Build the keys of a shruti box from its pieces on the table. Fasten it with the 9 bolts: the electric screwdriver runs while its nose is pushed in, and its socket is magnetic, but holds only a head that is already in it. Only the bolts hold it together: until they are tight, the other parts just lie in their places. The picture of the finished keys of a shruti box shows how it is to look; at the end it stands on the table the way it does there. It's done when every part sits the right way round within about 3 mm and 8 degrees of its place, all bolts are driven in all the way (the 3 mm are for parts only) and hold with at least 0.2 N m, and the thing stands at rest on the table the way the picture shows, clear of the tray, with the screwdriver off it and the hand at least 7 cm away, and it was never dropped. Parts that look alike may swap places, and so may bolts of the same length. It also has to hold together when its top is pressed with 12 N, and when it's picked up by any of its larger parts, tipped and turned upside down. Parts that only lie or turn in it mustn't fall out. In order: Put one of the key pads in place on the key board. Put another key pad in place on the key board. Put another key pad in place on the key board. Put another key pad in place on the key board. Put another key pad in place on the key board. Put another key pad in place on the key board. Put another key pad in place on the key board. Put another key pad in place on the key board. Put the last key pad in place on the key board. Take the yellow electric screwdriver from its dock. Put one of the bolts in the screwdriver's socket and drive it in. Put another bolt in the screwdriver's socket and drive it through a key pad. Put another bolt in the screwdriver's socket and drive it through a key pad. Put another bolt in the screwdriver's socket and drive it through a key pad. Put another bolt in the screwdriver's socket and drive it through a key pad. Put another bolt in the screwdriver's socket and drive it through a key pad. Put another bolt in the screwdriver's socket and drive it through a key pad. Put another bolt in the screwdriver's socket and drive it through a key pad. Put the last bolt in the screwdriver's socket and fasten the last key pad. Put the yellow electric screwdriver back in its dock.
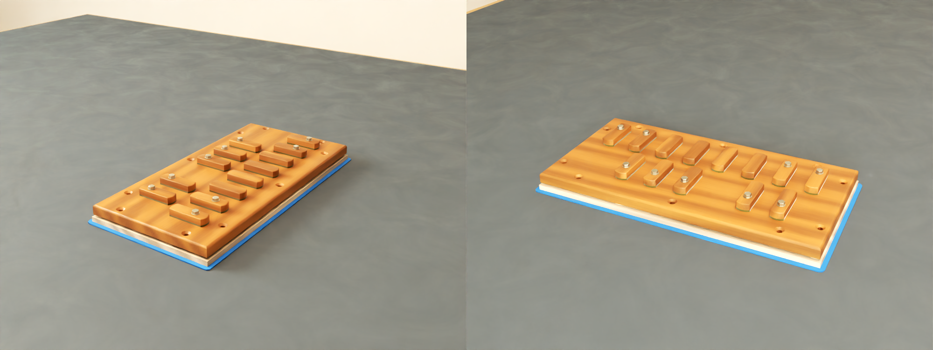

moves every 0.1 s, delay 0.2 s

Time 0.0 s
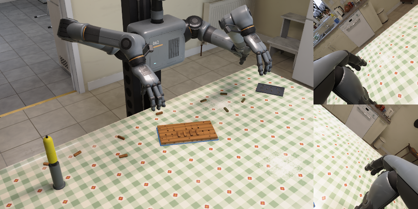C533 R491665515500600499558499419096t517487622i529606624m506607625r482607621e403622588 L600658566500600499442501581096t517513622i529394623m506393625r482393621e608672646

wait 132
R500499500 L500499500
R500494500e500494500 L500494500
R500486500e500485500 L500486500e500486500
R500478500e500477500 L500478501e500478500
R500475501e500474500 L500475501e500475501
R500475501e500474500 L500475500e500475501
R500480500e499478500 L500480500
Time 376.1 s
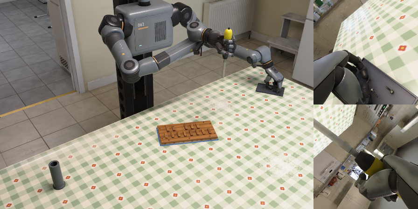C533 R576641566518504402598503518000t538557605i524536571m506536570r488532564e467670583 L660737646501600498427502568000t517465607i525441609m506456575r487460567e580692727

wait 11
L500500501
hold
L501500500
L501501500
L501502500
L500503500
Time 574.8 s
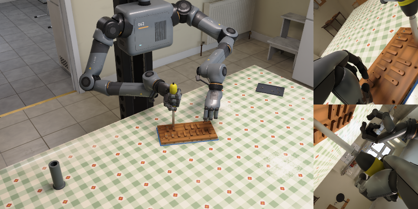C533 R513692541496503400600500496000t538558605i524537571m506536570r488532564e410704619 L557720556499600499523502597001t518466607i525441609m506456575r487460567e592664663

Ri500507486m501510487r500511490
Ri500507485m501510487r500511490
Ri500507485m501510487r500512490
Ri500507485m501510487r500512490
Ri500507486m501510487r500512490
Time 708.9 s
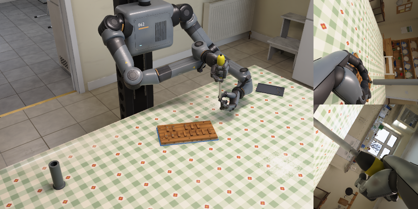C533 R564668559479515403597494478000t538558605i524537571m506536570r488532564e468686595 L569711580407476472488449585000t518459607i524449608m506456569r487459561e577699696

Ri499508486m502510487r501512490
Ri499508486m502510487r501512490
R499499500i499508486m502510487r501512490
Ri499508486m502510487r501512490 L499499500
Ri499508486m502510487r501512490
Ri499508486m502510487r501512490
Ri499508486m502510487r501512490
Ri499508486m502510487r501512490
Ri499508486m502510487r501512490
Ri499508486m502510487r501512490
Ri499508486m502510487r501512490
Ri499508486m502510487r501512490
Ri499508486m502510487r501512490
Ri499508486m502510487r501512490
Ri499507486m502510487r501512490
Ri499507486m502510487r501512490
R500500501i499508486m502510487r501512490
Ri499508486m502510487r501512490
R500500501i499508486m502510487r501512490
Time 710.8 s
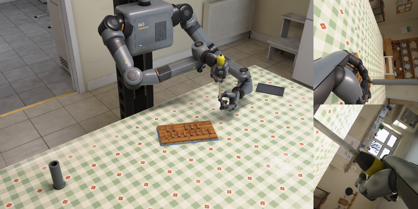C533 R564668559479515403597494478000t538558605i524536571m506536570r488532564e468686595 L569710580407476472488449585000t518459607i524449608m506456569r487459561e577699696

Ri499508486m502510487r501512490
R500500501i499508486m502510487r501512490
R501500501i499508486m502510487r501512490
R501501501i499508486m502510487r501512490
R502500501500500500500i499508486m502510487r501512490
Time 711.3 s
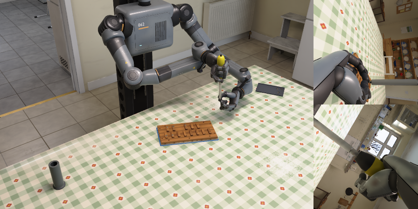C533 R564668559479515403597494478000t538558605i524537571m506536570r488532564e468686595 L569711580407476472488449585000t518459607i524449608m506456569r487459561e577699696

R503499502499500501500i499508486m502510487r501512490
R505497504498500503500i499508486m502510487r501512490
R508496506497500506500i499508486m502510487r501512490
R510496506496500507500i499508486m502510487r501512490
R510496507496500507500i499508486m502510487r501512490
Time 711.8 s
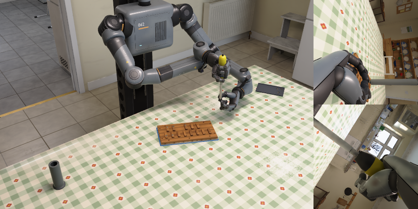C533 R566668561479511403598499479000t538558605i524536571m506536570r488532564e471685595 L569711580407475472488449585000t518459607i524449608m506456569r487459561e577699696

R510497507496500507500i499508486m502510487r501512490
R510497507495500507500i499508486m502510487r501512490
R510498507496500507500i499508486m502510487r501512490
R510498507496500507500i499508486m502510488r501512490e511491501
R508499507497500506500i499508486m502510487r501512490
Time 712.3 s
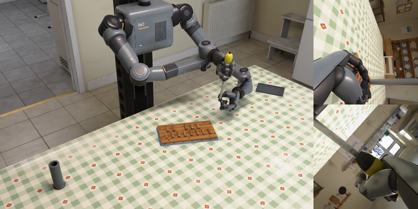C533 R572666564478499402597511478000t538558605i524536571m506536570r488532564e477681596 L569711580407476472488449585000t518459607i524449608m506456569r487459561e577699696

R504499504i499508486m502510487r501512490
R501499501500500500500i499507486m502510487r501512490
Ri499507486m502510487r501512490
Ri499508486m502510487r501512490
Ri499508486m502510487r501512490
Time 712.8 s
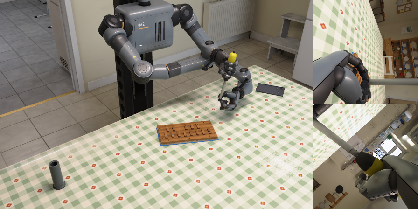C533 R574666566478494403596516478000t538558605i524536571m506536570r488532564e479679597 L569711580407476472488449585000t518459607i524449608m506456569r487459561e577699696

Ri499508486m502510487r501512490
R502500502500500501500i499508486m502510487r501512490
R503500502499500503500i499508486m502510487r501512490
Ri499508486m502510487r501512490
Ri499507486m502510487r501512490 L500499500
R499498500i499508486m502510487r501512490
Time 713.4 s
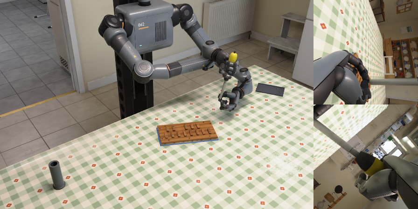C533 R576666566479492403596519478000t538558605i524537571m506536570r488532564e480679597 L569711580407476472488449585000t518459607i524449608m506456569r487459561e577699696

Ri499508486m502510487r501512490
R500497501i499508486m502510487r501512490
Ri499507486m502510487r501512491
Ri499507486m502510487r501512491
R499498500i499507486m502510487r501512490
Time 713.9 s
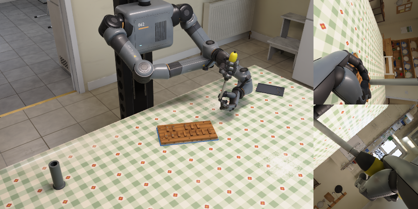C533 R576665566479492403596519477000t538558605i524537571m506536570r488532564e481678597 L569710579407475472488449585000t518459607i524449608m506456569r487459561e577699696

Ri499508486m502510487r501511490
Ri499508486m502510487r501511490 Lt501497499
Ri499508486m502510487r501512490
Ri499507486m502510487r501512490
Ri499507486m502510487r501512490
Ri499508486m502510487r501512490
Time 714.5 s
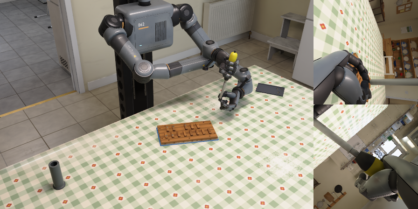C533 R575665566479492403596518477000t538558605i524536571m506536570r488532564e480678597 L569710579407476472488449585000t518459607i524449608m506456569r487459561e577699696

Ri499508486m502510487r501512490
Ri499508486m502510487r501512490
Ri499507486m502510487r501512490
Ri499507486m502510487r501512490
Ri499508486m502510487r501512490
Ri499508486m502510487r501512490
Ri499508486m502510487r501512490
Ri499507486m502510487r501512490
Ri499507486m502510487r501512490 Lt500498499i500502498
Ri499508486m502510487r501512490 Lt500499500i500501500
R500500500i499508486m502510487r501512490 Lt500501500i500499500
Ri499508486m502510487r501512490 Lt500502500i500498500
Ri499508486m502510487r501512490 Lt500503500i500497500
R499499500i499508486m502510487r501512490 Lt500504500i500497500
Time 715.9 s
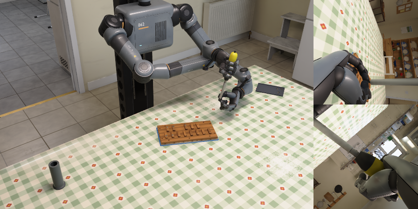C533 R576665566479492403596519477000t538558605i524537571m506536570r488532564e481678597 L569711580407476472488449585000t518460607i524448609m506456569r487459561e577699696

Ri499508486m502510487r501512490 Lt500505500i501494500m500500502r500500502
Ri499508486m502510487r501512490 Lm500500504r500501504
Ri499508486m502510487r501512490 Lm500500505r500501504
Ri499508486m502510487r501512490 Lr500501504
Ri499508486m502510487r501512490 Lt499501500m500500502
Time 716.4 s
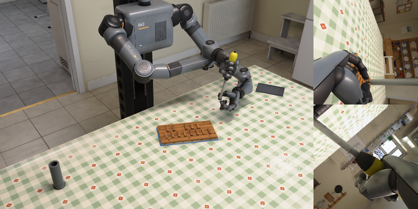C533 R575665566479492403596519477000t538558605i524537571m506536570r488532564e480678597 L569710580407476472488449585000t518466607i525441609m506456572r487460564e577699696

R500498501i499508486m502510487r501512490 Lm500500501
R500495501i499508486m502510487r501512490 Lm500500501
R501490501i499507486m502510487r501512490
R499487500i499507486m502510487r501512490 L503500504
R494485497501499499500i499508486m502510487r501512490 L510499510
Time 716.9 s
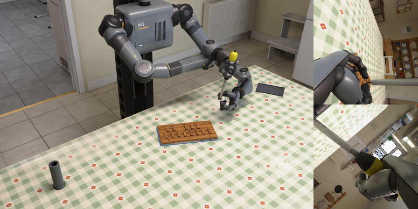C533 R576663566479492403596519477000t538558605i524536571m506536570r488532564e481678597 L569710580407476472488449585001t517466607i525441609m506456575r487460566e577699696

R483488490501497497500i499508486m502510487r501512490 L518498517
R469496482502496496500i499508486m502510487r501512490 L524497522
R459502477503495495500i499508486m502510487r501512490 L527495521501502497500
R455503476503495494500i499508486m502510487r501512490e446513482 L527493518502506491500
R455504476503495494500i499508486m502510487r501512490 L522493509503510484500
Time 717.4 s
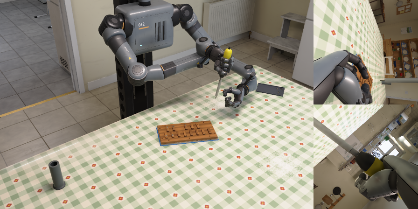C533 R564660560484495401598514484000t538558605i524537571m506536570r488532564e468681590 L579709588406477473488449585001t517466607i525441609m506456575r487460566e580697701

R455506476503495494500i499508486m502510487r501512490 L510497495504513478500
R456509476503495494500i499508486m502510487r501512490 L500501484503515475500
R458513477503495494500i499508486m502510487r501512490 L496503480502515474500
R466519482502496495500i499508486m502510488r501512490e451502503 L495503481501515473500
R478525490i499508486m502510488r501512490 L494503482499515473500
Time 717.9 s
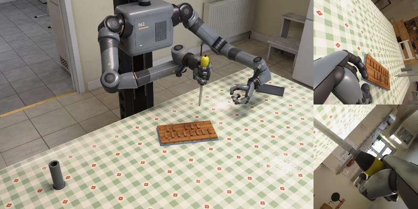C533 R541665547495501400600504495000t538558605i524537571m506536570r488532564e436686587 L585710586401516496488449585001t517466607i525441609m506456575r487460566e589686689

R490528496500499499500i499507486m502510487r501512490 L494503481497514473500
R498527499i499507486m502510487r501512490 L494503481496514474500
R501526500i499508486m502510487r501512490 L493503481495515474500
R500525501i499508486m502510487r501512490 L492503482493515474500
R499520501i499508486m502510487r501512490 L491503483492515475500
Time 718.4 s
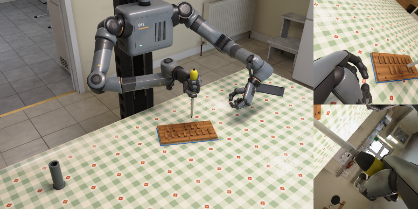C533 R535679544497501400600501497000t538558605i524536571m506536570r488532564e426689591 L583714577423561518490460591001t517466607i525441609m506456575r487460566e591677675

Ri499508486m502510487r501512490 L491504484490515476500
R500501500501500500500i499508486m502510487r501512490 L491505484489514476500
Ri499508486m502510487r501512490 L491505484487514477500e500497497
Ri499508486m502510487r501512490 L491505484486515478500
R500499501i499508486m502510487r501512490 L492506485485515478500
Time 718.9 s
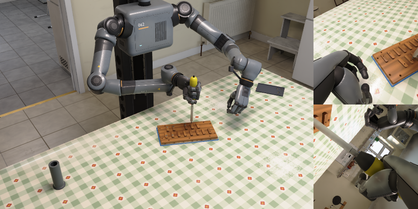C533 R535685544497502400600501497000t538558605i524537571m506536570r488532564e425691592 L581717567464591519502481598001t517466607i525441609m506456575r487460566e590675669

Ri499508486m502510487r501512490 L491506487485514480500
Ri499508486m502510487r501512490 L493505489487511484500
Ri499508486m502510487r501512490 L495503493490508490500
Ri499508486m502510487r501512490 L498501497495504495500
Ri499508486m502510487r501512490
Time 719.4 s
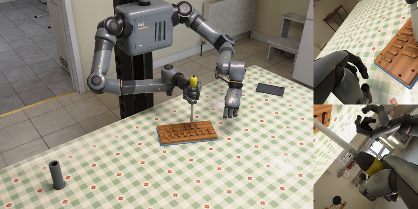C533 R535685544497502400600501497000t538558605i524537571m506536570r488532564e425691592 L579720559498600500522501598001t517466607i525441609m506456575r487460566e589677671

Ri499508486m502510487r501512490
Ri499508486m502510487r501512490
Ri499507486m502510487r501512490
Ri499507486m502510487r501512490
Ri499508486m502510487r501512490
Ri499508486m502510487r501512490
Ri499508486m502510487r501512490
Ri499508486m502510487r501512490
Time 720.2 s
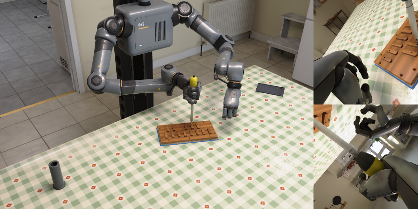C533 R535684544497502400600501497000t538558605i524537571m506536570r488532564e425691592 L579720559499600499523502597001t517466607i525441609m506456575r487460566e589677671

Ri499508486m502510487r501512490
Ri499508486m502510487r501512490
Ri499508486m502510487r501512490
Ri499508486m502510487r501512490
Ri499508486m502510487r501512490
Ri499508486m502510487r501512490
Ri499508486m502510487r501512490
Ri499508486m502510487r501512490
Ri499508486m502510487r501512490
Ri499507486m502510487r501512490
Ri499507486m502510487r501512490
Ri499508486m502510487r501512490
Ri499508486m502510487r501512490
Ri499508486m502510487r501512490
Ri499508486m502510487r501512490
R500500501i499508486m502510487r501512490
R501502501i499508486m502510487r501512490
R501504501i499508486m502510487r501512490
R501503501i499508486m502510487r501512490
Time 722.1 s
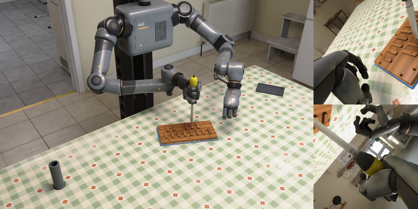C533 R535685544497502400600501497000t538558605i524537571m506536570r488532564e426691592 L579720559499600499523502597001t517466607i525441609m506456575r487460566e589677671

R500502501i499508486m502510487r501512490
R500501501i499508486m502510487r501512490
R500501501i499508486m502510487r501512490
R500501500i499508486m502510487r501512490
R499501500i499508486m502510487r501512490
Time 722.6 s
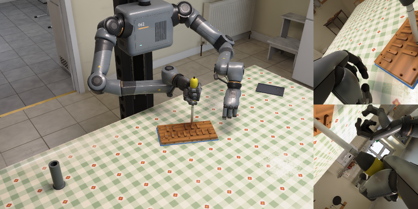C533 R536686544497502400600501497000t538558605i524537571m506536570r488532564e426691593 L579720559499600499523502597001t517466607i525441609m506456575r487460566e589677671

Ri499508486m502510487r501512490
R499499500i499507486m502510487r501512490
Ri499507486m502510487r501512490
R499499500i499508486m502510487r501512490
Ri499508486m502510487r501512490
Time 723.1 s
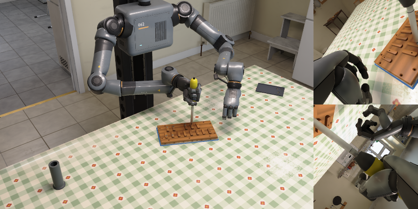C533 R535687544497502400600501497000t538558605i524537571m506536570r488532564e425691593 L579720559499600499523502597001t517466607i525441609m506456575r487460566e589677671

R500500500i499508486m502510487r501512490
R500501500i499508486m502510487r501512490
R500501501i499508486m502510487r501512490
R500502500i499508486m502510487r501512490
Ri499508486m502510487r501512490
R500501500i499508486m502510487r501512490
R500501500i499508486m502510487r501512490
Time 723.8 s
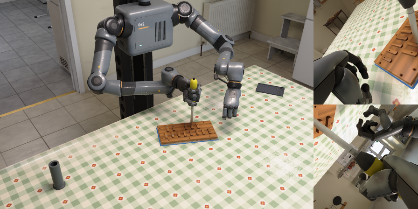C533 R535688544497502400600501497000t538558605i524537571m506536570r488532564e425691593 L579720559499600499523502597001t517466607i525441609m506456575r487460566e589677671

R500502500i499508486m502510487r501512490
Ri499508486m502510487r501512490
Ri499508486m502510487r501512490
Ri499508486m502510487r501512490
Ri499508486m502510487r501512490
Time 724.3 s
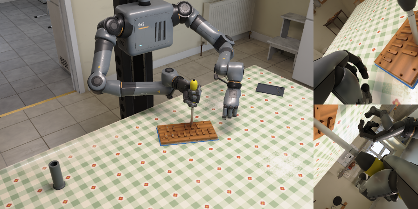C533 R535689544497502400600501497000t538558605i524537571m506536570r488532564e425692593 L579720559499600499523502597001t517466607i525441609m506456575r487460566e589677671

Ri499508486m502510487r501512490
Ri499508486m502510487r501512490
Ri499508486m502510487r501512490
Ri499508486m502510487r501512490
Ri499508486m502510487r501512490
Ri499508486m502510487r501512490
Ri499508486m502510487r501512490
Ri499508486m502510487r501512490
Ri499508486m502510487r501512490
Ri499508486m502510487r501512490
Ri499508486m502510487r501512490
R500500500i499508486m502510487r501512490
R500502500i499508486m502510487r501512490
R499505500i499508486m502510487r501512490
R499506500i499508486m502510487r501512490
R500506500i499508486m502510487r501512490
Ri499508486m502510487r501512490
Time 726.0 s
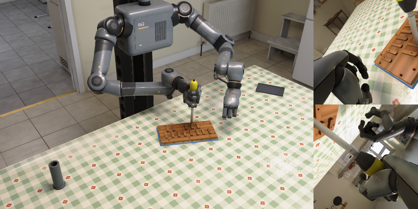C533 R535690544497502400600501497000t538558605i524537571m506536570r488532564e425692594 L579720559499600498523502597001t517466607i525441609m506456575r487460566e589677671

R500505500i499508486m502510487r501512490
Ri499508486m502510487r501512490 L500500499
Ri499508486m502510487r501512490
R500505500i499508486m502510487r501512490
Ri499508486m502510487r501512490
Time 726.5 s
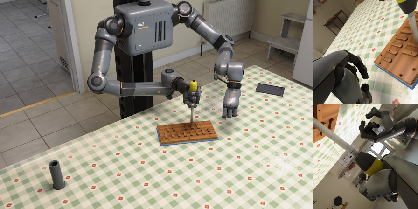C533 R535690544497503400600501497000t538558605i524537571m506536570r488532564e425692594 L579720559499600499523502597001t517466607i525441609m506456575r487460566e589677671

Ri499508486m502510487r501512490
Ri499508486m502510487r501512490
Ri499508486m502510487r501512490
R501505500i499508486m502510487r501512490
Ri499508486m502510487r501512490
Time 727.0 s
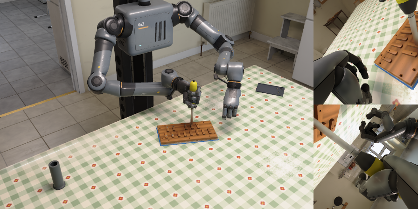C533 R535690544497503400600501497000t538558605i524537571m506536570r488532564e425692594 L579720559499600499523502597001t517466607i525441609m506456575r487460566e589677671

Ri499508486m502510487r501511490
Ri499508486m502510487r501511490
R500505500i499508486m502510487r501512490
Ri499508486m502510487r501512490
Ri499508486m502510487r501512490
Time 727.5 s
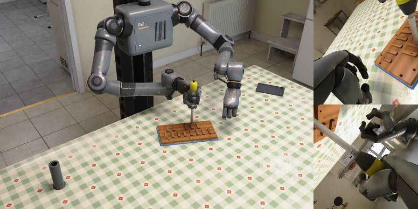C533 R535691544497503400600501497000t538558605i524536571m506536570r488532564e425692594 L579720559499600499523502597001t517466607i525441609m506456575r487460566e589677671

Ri499508486m502510487r501512490
Ri499508486m502510487r501512490
R500505500i499508486m502510487r501512490
Ri499508486m502510487r501512490
Ri499508486m502510487r501512490
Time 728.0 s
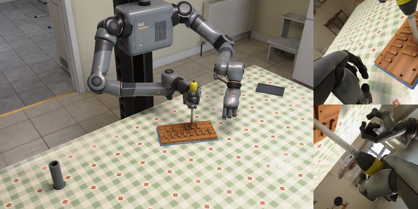C533 R535691544497503400600501497000t538558605i524536571m506536570r488532564e425692594 L579720559499600499523502597001t517466607i525441609m506456575r487460566e589677671

Ri499508486m502510487r501512490
R500505501i499508486m502510487r501512490
Ri499508486m502510487r501512490
R501505500i499508486m502510487r501512490
R501505500i499508486m502510487r501512490
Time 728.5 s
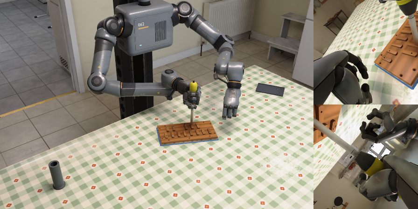C533 R535691544497503400600501497000t538558605i524537571m506536570r488532564e425692594 L579720559499600499523502597001t517466607i525441609m506456575r487460566e589677671

Ri499508486m502510487r501512490
Ri499508486m502510487r501512490
R500505500i499508486m502510487r501512490
Ri499508486m502510487r501512490
Ri499508486m502510487r501512490
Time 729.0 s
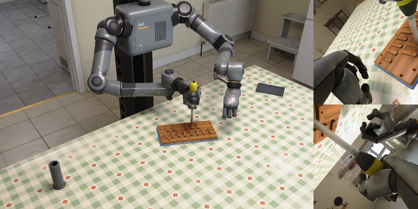C533 R535691544497503400600501497000t538558605i524536571m506536570r488532564e425692594 L579720559499600499523502597001t517466607i525441609m506456575r487460566e589677671

Ri499508486m502510487r501512490
R500505500i499508486m502510487r501512490
Ri499508486m502510487r501512490
Ri499508486m502510487r501512490
R501505500i499508486m502510487r501512491
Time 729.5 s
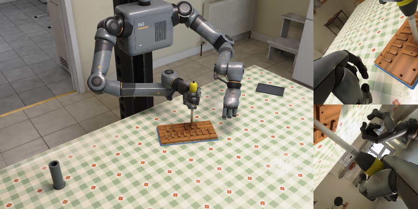C533 R535692544497503400600501497000t538558605i524537571m506536570r488532564e425692594 L579720559499600499523502597001t517466607i525441609m506456575r487460566e589677671

Ri499507485m502510487r501511490
R500505500i499507486m502510487r501511490
Ri499507486m502510487r501511490
Ri499507486m502510487r501511490
Ri499507486m502510487r501511490
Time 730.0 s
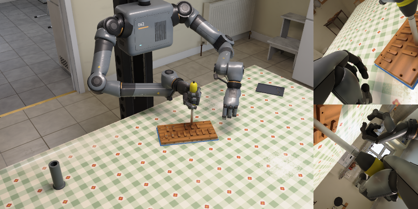C533 R535692544497503400600501497000t538558605i524537571m506536570r488532564e425692594 L579720559499600498523502597001t517466607i525441609m506456575r487460566e589677671

Ri499507485m502510487r501511490
Ri499507485m502510487r501511490
Ri499507485m502510487r501511490
Ri499507486m502510487r501511490e519558580
Ri499507486m502510487r501511490
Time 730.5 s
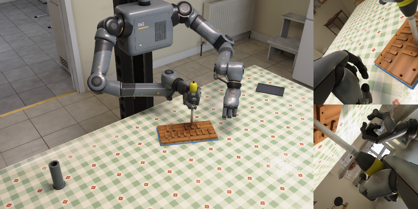C533 R535692544497503400600501497000t538558605i524536571m506536570r488532564e425692594 L579720559499600498523502597001t517466607i525441609m506456575r487460566e589677671

Ri499508485m502510487r501511490
Ri499507486m502510487r501511490
R500506499i499507486m502510487r501511490
Ri499507486m502510487r501511491
Ri499507486m502510487r501511490
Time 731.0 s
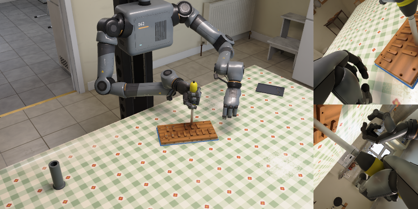C533 R535692544497503400600501497000t538558605i524537571m506536570r488532564e430707614 L579720559499600499523502597001t517466607i525441609m506456575r487460566e589677671

Ri499507486m502510487r501511491
Ri499507486m502510487r501511491
Ri499507486m502510487r501511491
Ri499507486m502510487r501511490
Ri499507486m502510487r501511490
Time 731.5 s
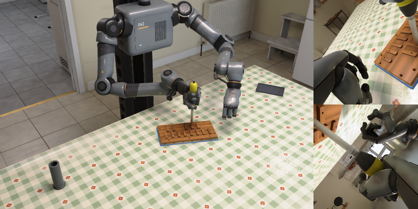C533 R535692544497503400600501497000t538558605i524537571m506536570r488532564e430707614 L579720559499600499523502597001t517466607i525441609m506456575r487460566e589677671

Ri499507486m502510487r501511490
Ri499507486m502510487r501511490
Ri499507486m502510487r501511490
Ri499507486m502510487r501511491
Ri499507486m502510487r501511491
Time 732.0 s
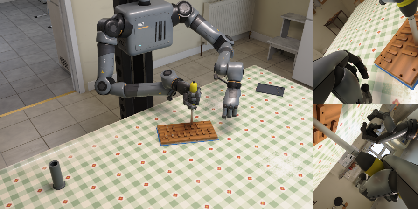C533 R535692544497503400600501497000t538558605i524537571m506536570r488532564e430707614 L579720559499600498523502597001t517466607i525441609m506456575r487460566e589677671

Ri499507486m502510487r501511491
Ri499507486m502510487r501511490
Ri499507486m502510487r501511490
Ri499507485m502510487r501511490
Ri499507485m502510487r501511491
